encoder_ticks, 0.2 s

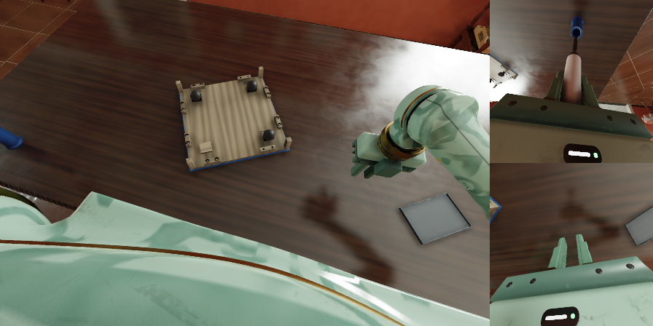R joints 48 39 -51 118 109 -138 -72, 408 -188 863, 0 0 -100, 9 -100 0, 20. L joints 58 99 -45 40 143 -109 -31, 264 796 1059, 32 -6 -95, 18 98 0, 30. Torso joints 307. Base. Camera 137 19 1321, 42 13 -90, 29 -96 0
2590,2490,1467,3394,3287,482,1225,20,2702,3173,1535,2502,3672,806,1700,30,307,0,0,2048

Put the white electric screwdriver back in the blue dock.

2590,2491,1468,3394,3287,483,1225,20,2717,3185,1431,2522,3706,880,1656,0,307,0,0,2048
